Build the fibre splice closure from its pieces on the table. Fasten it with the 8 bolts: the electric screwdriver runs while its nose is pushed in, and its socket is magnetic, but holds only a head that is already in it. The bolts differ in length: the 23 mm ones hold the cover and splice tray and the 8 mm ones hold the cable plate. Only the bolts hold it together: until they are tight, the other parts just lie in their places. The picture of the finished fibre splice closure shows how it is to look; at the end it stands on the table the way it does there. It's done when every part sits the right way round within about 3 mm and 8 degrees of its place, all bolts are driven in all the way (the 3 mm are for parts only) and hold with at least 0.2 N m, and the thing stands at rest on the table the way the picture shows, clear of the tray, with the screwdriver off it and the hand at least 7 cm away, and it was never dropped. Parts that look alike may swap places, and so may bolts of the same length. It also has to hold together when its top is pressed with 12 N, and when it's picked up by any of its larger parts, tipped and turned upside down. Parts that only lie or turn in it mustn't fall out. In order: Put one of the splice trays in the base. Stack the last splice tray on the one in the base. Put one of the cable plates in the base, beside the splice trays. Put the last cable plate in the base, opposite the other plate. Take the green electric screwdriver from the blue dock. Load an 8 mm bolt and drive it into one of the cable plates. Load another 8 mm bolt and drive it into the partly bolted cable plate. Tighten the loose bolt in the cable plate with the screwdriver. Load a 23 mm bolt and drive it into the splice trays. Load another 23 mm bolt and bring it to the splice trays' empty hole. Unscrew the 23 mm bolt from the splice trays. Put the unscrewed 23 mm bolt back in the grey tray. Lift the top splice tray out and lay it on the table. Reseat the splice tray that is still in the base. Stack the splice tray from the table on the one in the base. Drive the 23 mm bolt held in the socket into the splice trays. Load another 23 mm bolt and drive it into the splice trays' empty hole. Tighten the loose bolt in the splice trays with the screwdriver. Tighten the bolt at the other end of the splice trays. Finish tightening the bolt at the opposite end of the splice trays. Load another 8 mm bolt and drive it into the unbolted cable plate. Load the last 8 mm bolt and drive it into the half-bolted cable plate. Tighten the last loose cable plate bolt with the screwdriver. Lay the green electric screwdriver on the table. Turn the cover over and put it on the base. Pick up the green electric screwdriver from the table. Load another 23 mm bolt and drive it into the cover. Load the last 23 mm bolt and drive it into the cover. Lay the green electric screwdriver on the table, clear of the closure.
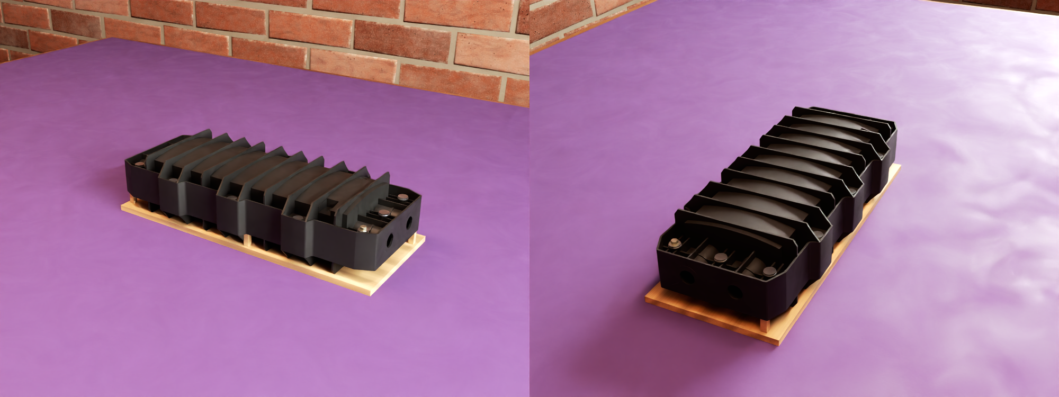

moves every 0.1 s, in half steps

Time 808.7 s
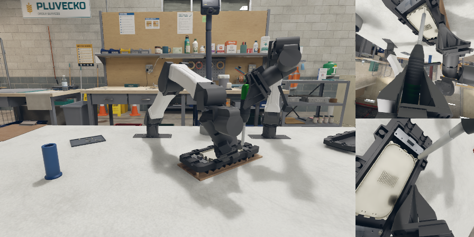C513 R553561406559579519581443486002 L561525420420558516482502402035

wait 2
L488474498
L486486496500502510500
L486496494502500508500
L488506494504500504500
L490510492506500504500
L492510492
L492506494504500504500
hold
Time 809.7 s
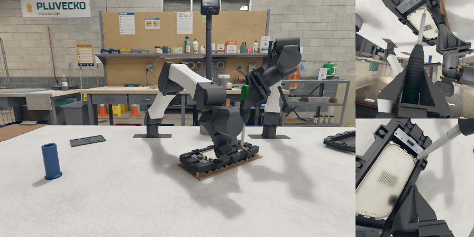C513 R553561406559579519581443486002 L560525420420558517482503402035

hold
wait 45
L494500496502500504500
L492476500494500510500
L492454502488502514500
L498456500484500510500
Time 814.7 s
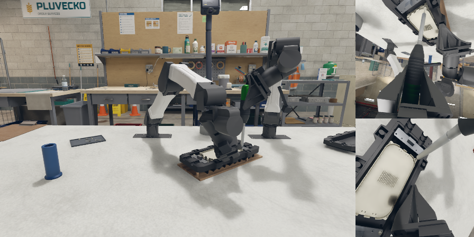C513 R553561406559578519581443486002 L560525420420558516482503402035

L500460496484500506500
L496458498484500508500
L492458500488502512500
L488474498494502510500
L486490494500502508500
L488496494502500506500
L490500492
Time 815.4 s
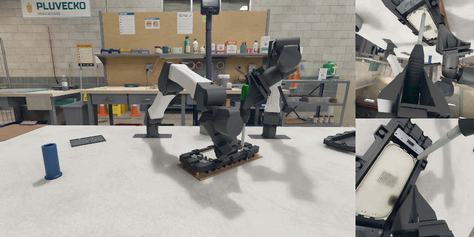C513 R553561406559578519581443486002 L560525420421558516482503402035

L492504492504500504500
L492506492
L492506494
hold
hold
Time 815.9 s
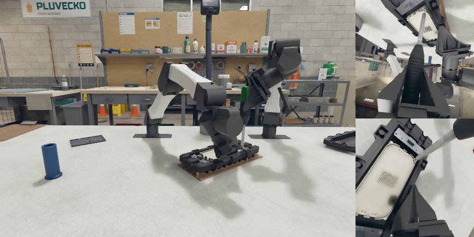C513 R553561406559578519581443486002 L560527419421559517482504402035

hold
hold
hold
hold
hold
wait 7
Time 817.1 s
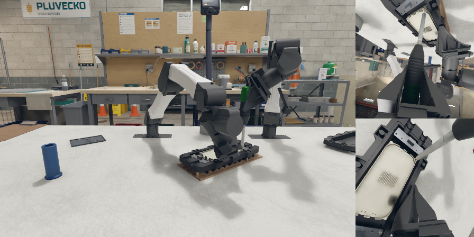C513 R553561406559578519581443486002 L560527419421559517482504402035

hold
hold
hold
hold
hold
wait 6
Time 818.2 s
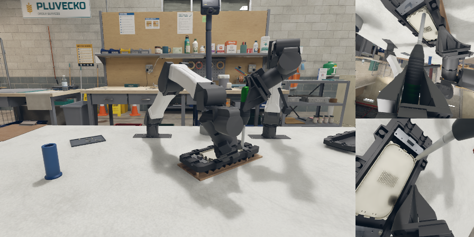C513 R553561406559578519581443486002 L560527419421559517482504402035

hold
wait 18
L492492498
L492472502494500510500
L490452506488502514500
L490446504480504516500
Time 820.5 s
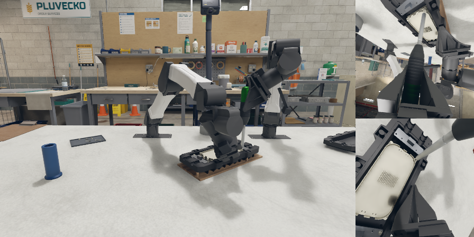C513 R553561406559578519581443486002 L560527419421559517482504402035

L488446500476508518500
L490446500478506516500
L488454500486502516500
L488474496496500512500
L486496492502500508500
L486504492504500506500
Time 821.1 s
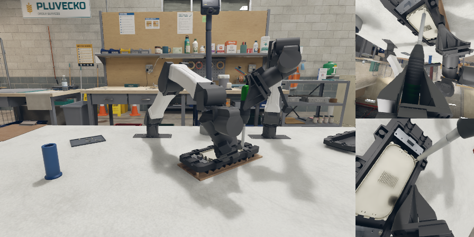C513 R553561406559578519581443486002 L560526419421558516481502402035

L488508492506500504500
L490510490
L490506492504500504500
L492500494
hold
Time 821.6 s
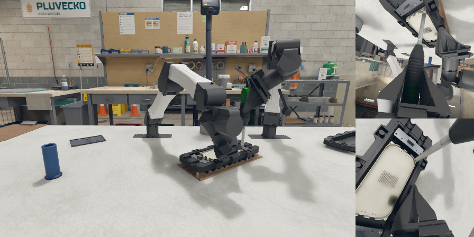C513 R553561406559578519581443486002 L560528419421559518481505402035

L492498494
hold
hold
hold
hold
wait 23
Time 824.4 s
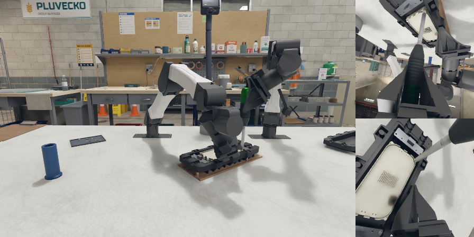C513 R553561406559578519581443486002 L560528419421559518481505402035

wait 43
L494500496502500504500
L498512496504500500500
L502522492504500496500
L504532480498500494500
L507540470492502490500
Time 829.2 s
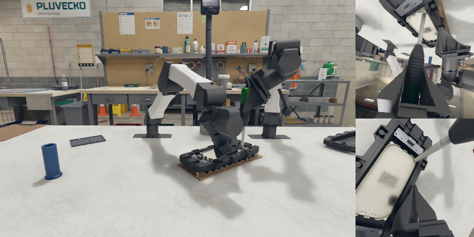C513 R553561406559578519581443486002 L560528418421559518481505402035

L507544462488502490500
L509548458484502488500
L509546458
L511548458
L511548460486502488500
